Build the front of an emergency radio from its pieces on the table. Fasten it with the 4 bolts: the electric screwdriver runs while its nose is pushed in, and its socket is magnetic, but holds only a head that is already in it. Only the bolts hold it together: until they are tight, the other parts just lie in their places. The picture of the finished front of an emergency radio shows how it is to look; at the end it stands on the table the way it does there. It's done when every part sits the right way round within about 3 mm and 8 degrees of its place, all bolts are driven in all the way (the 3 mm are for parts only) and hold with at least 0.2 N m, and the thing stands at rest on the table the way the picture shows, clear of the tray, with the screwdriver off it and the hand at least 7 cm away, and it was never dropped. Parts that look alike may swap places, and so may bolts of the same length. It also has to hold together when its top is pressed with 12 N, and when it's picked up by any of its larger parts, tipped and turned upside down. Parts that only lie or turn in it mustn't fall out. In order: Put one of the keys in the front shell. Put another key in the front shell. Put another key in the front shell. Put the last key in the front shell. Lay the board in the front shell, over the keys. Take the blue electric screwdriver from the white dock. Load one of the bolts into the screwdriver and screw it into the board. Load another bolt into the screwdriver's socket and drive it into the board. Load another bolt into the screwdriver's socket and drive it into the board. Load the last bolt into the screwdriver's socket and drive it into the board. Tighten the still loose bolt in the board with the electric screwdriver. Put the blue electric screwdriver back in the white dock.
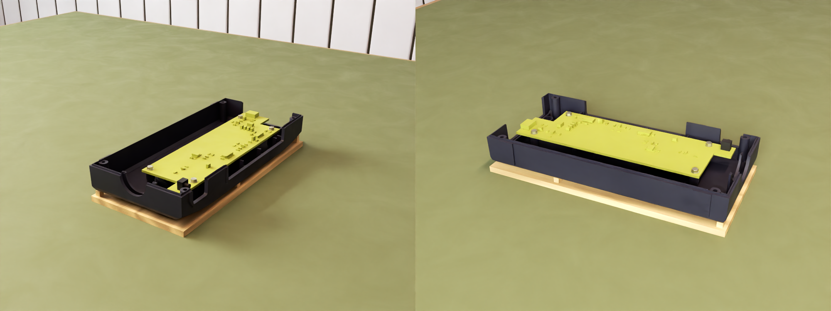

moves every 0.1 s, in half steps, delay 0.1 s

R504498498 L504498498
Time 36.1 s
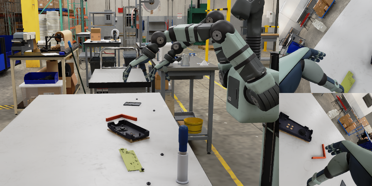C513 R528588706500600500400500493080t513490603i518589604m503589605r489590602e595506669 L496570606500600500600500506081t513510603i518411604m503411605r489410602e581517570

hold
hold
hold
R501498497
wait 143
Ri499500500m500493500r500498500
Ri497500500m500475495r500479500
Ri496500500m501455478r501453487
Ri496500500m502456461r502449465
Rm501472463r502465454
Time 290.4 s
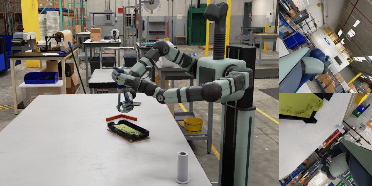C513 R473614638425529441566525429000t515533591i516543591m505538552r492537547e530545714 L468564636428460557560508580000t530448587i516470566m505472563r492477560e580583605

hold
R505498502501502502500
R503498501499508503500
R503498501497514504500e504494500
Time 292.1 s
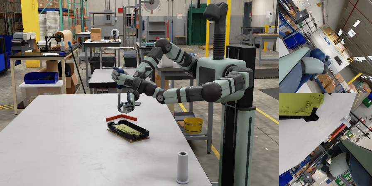C513 R474614639416525452553526419000t515533591i516543591m505538552r492537547e533541713 L468564636428460557560508580000t530448587i516470566m505472563r493477560e580583605

R501498502 Lr498487478
hold
Rt499511493i502491495
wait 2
Ri502491494 Lr499487478
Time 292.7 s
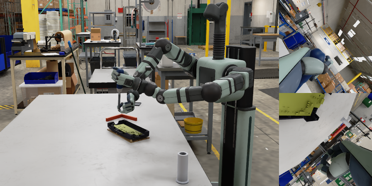C513 R473614639416525453553526419000t514533591i516543592m505538552r492537547e533541713 L468564636428460557560508580000t530448587i516470566m505472563r492477560e579583605

R504496503
Rt502510493
R503496501 Lm501492477
hold
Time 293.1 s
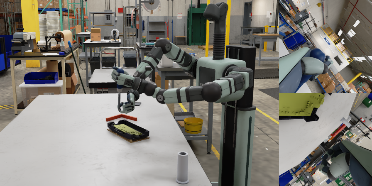C513 R473614639416525453553526419000t512534590i516543592m505538552r492537547e533541713 L468563636428460557560508580000t530448587i516470566m505472563r492477560e580583605

hold
hold
hold
Lr500487478
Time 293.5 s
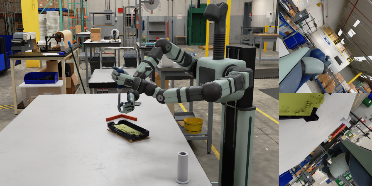C513 R473614639416525453553526419000t512534589i516543592m505538552r492537547e533541713 L468563636428461558560508580000t530448587i516470566m505472563r492477560e580583605

Li501494477
hold
R502500504
Lm500492477
R502502504t503509495
Rt503508497 Lr499487478
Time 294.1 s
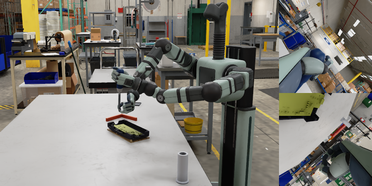C513 R474614639416525452553526419000t512535589i516543592m505538552r492537547e533541713 L468564636428461558560508580000t531448587i517470566m505472563r493477560e580583605

Rt503508496
R501500502t503509496i502491495
Ri502491494
Li500493477
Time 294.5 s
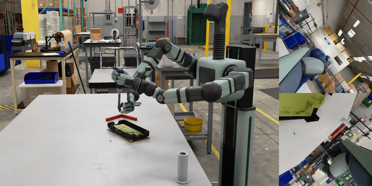C513 R473615639416525452553526419000t513535589i516541591m505538552r492537547e533542713 L468564636428460557560508580000t531448587i517470566m505472563r493477560e579583605

Rt503510495
hold
hold
Rt503507497i501494496 Lr498487478
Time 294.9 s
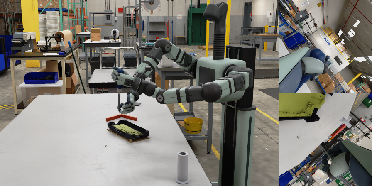C513 R473615639416525453553526419000t513536589i516541591m505538552r492537547e533542713 L468564636428460557560508580000t531448587i517470566m505472563r493477560e579583605

Rt503505498i501495497
Rt502504499i500497498
Rt502502499m500499502r500499501
R502498504i500498498m500499503r500499502
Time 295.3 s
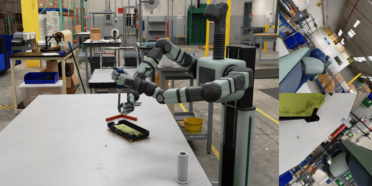C513 R473615639416525453553526419000t513536590i516542592m505538552r492537547e533542713 L468564636428460557560508580000t530448587i517470566m505472563r492477560e579583605

R502500504t502502499m500499503r500499503
R500502504
R500506504i500498499m500500502r500499502
R500508504t501502500 Lr499487479
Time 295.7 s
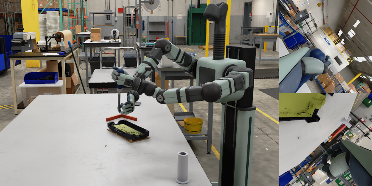C513 R473615639416525453553526419000t514535590i517542592m505537556r492535550e533542713 L468564636428460557560508580000t530448587i517470566m505472563r492477560e579583605

R500508504m500500502r500499501
R502508504r500500501
Rt501501499r500500501
Rr500500501
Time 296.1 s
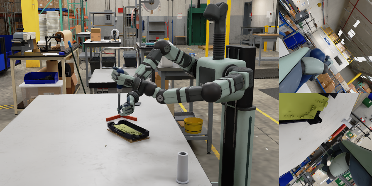C513 R473617640416525453553526419000t513535590i516543592m505537557r492535551e532543713 L468564636428460557560508580000t530448587i517470566m505472563r493477560e579583605

Rm500500501
hold
Lr500487479
hold
Rr500500501
hold
hold
Li500493477
hold
Lr499487478
hold
hold
hold
hold
hold
Lr498487479
hold
hold
hold
hold
hold
hold
hold
Lr499487479
hold
hold
hold
hold
hold
Lr500487479
hold
hold
hold
hold
hold
hold
Lr499487478
hold
hold
hold
hold
hold
hold
Lr498487479
hold
hold
hold
Lm501492477
hold
hold
Lr499487479
hold
hold
hold
hold
Lm500492477
hold
hold
Lr500487479
Li501494477
hold
hold
hold
hold
hold
Lr499487479
hold
hold
Li500493477
hold
Lr498487478
hold
hold
hold
hold
hold
Lr499487479
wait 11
Lr500487479
hold
hold
hold
R503498505
R506498508
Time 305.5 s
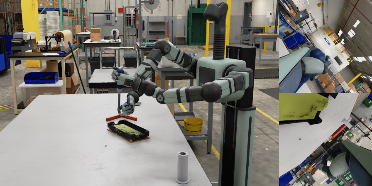C513 R473617639416525452553526419000t513535590i516542592m505537558r492535552e532543713 L468564636428460557560508580000t530448587i517470566m505472563r493477560e579583605

R510498515t501501500i500499499m500500501 Lr499487479
R515500526t501497500i499504499m500500502r500499501
R518500538t501494501i499508500r500499503
R519496548t501493501i499508500m500500502
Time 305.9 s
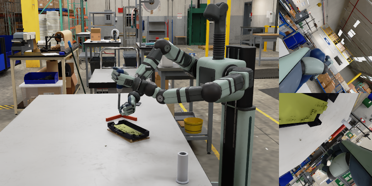C513 R475618642416525452553526419000t513534590i516543592m505537559r492534553e532542714 L468564636428460557560508580000t530448587i517470566m505472563r493477560e579583605

R517484549m500500502e496478524
R512468543 Lm501492477
R506454530
R506442517 Lr498487479
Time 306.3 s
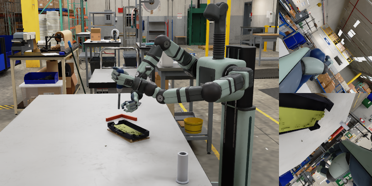C513 R478614652416525453553526419003t514528591i515551592m506537562r492534555e533536718 L468563636428460557560508580000t530448587i517470566m505472563r493477560e579583605

R504446509
R504462505
R501478502
Lm500492477
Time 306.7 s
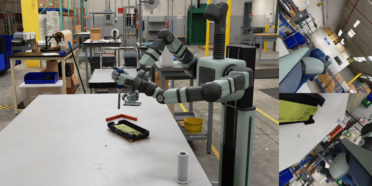C513 R479604654416525453553526419004t514528591i515551592m506537562r492534555e538529721 L468563636428460557560508580000t530448587i517470566m505472563r492477560e579583605

hold
hold
hold
Lr499487479
B502502503
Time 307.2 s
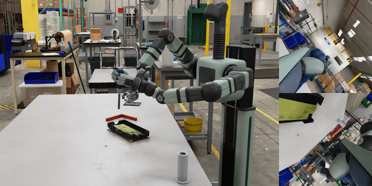C513 R479603654416525453553526419004t514528591i515551592m506537562r492534555e538528722 L468564636428460557560508580000t530448587i517470566m505472563r492477560e579583605

Li500493477 B507508513
B515517525
B522526538
B528534549
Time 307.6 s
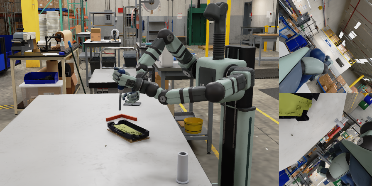C513 R480603642418525448557525422004t514528591i515551592m506537562r492534555e536528714 L470563624426460554555508583000t530448587i516470566m505472563r493477560e582583599

B533541558
B537546565
B539549570
Lr500487479 B540552574
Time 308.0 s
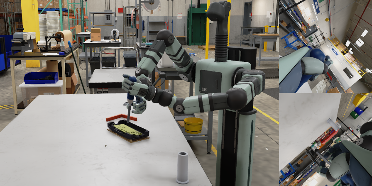C513 R491603593429525434570526434004t514528591i515551592m506537562r492534555e534528678 L485564574417460539540507592000t530448587i516470566m505472563r493477560e598583573

B540553575
B540552574
B538549570
B535544564
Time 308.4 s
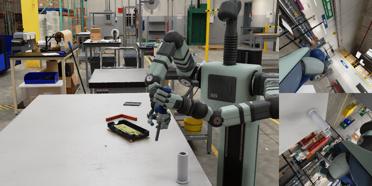C513 R521604533447525419584526453004t514528591i515551592m506537562r492534555e542528622 L520564512410460517516507598000t530448587i516470566m505473563r493477560e633583537

B531539557
Lr499487479 B526532547
B521525536
B514516523
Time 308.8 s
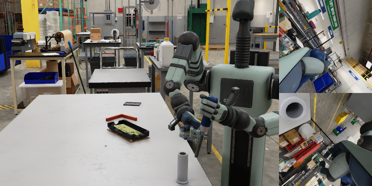C513 R543603505459525412590526465004t514528591i515551592m506537562r492534555e551528598 L545564484409460505502508600000t530447587i516470566m505473563r493477560e652583525

B506507511
hold
hold
hold
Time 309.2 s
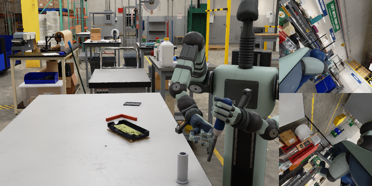C513 R548603500461525411591526467004t514528591i515551592m506537562r492534555e555528589 L550563479408460503500508600000t530447587i516470566m505473563r493477560e658583521

Lr498487479
hold
hold
hold
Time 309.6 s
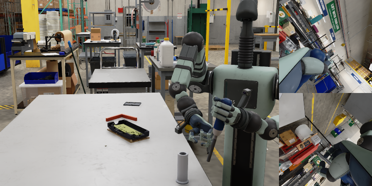C513 R548603499461525411591526468004t514528591i515551592m506537562r492534555e555528589 L550564478408460502499507600000t530447587i516470566m505473563r492477560e658583521

hold
hold
hold
Lr499487479
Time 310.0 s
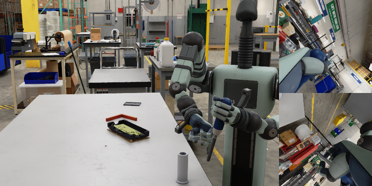C513 R548603499461525411591526468004t514528591i515551592m506537562r492534555e555528589 L550564479408460503499508600000t530447587i516470566m505473563r492477560e658583521

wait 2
R498498505t500498500i500502500
R493500512504502498500
R484500526506504495500
R470502544510504493500
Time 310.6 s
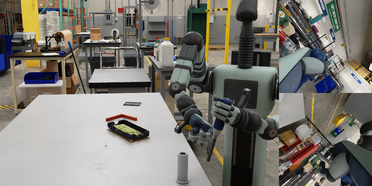C513 R547603500461526412591526467005t514526591i515552592m506537562r492534555e555528589 L550564478408460503499508600000t530447587i516470566m505473563r493477560e658583521

R459506558513506491500
R449508569518508487500
R441510575521510483500
R438512579521508483500
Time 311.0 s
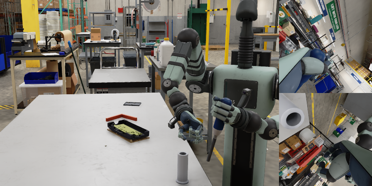C513 R539605512459538417591523465006t514526591i515553592m506537562r492534555e550524595 L550564479408460503500508600000t530447587i516470566m505473563r493477560e658583521

R438514579522508485500 Lr500487479
R438516579522508485500
R440518578522508485500 Li501493477
R439520576522508485500
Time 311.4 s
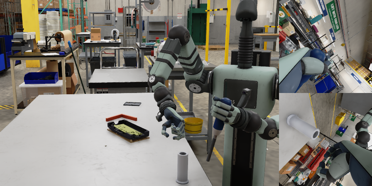C513 R526609529460555427591517463006t514526591i515553592m506537562r492534555e541522604 L550564479408460503500508600000t530447587i516470566m505473563r493477560e658583521

R438520577521508483500
R438522579521508483500 Lr499487479
R438522579521506483500
R439520581521506483500
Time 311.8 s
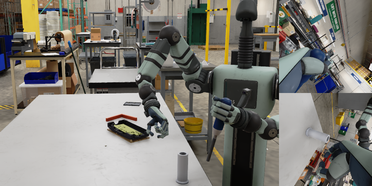C513 R512614546464570439591512460006t514526591i515553592m506537562r492534555e532522611 L550564479408460503499508600000t530447587i517470566m505473563r493477560e658583521

R440522583521506483500
R441524580519506484500
R440524578519506484500
R441522575522506485500
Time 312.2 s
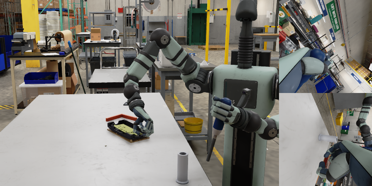C513 R499620563471582451590506457006t514526591i515553592m506537562r492534555e522526619 L550564479408460503499508600000t530447587i517470566m505473563r493477560e658583521

R441522575522504485500 Lr498487479
R442524573519504484500
R442528573519504484500 Li500493477
R441530571519504484500
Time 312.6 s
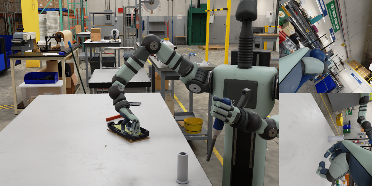C513 R487626580480592465589502455006t514526591i515553592m506537562r492534555e513534626 L550564479408460503499508600000t530447587i517470566m505473563r493477560e658583521

R441530571517504485500
R445530569516504483500 Lr499487479
R447532568518502482500
R447534568519502484500
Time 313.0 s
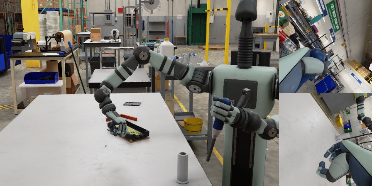C513 R474633596492597478588497452006t514526591i515553592m506537562r492534555e503547637 L550564479408460503499508600000t530447587i516470566m505473563r492477560e658583521

R447534568517502485500
R453530563516502488500
R462524554513502489500
R478514537510502493500
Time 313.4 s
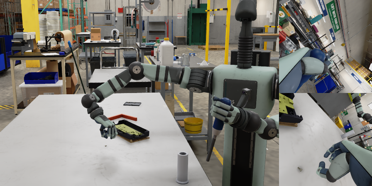C513 R463641610504600491586492450007t514526591i515553592m506537562r492534555e497568647 L550564479408460503499508600000t530447587i516470566m505473563r493477560e658583521

R489508523505500496500
hold
R501498502500500500500
hold
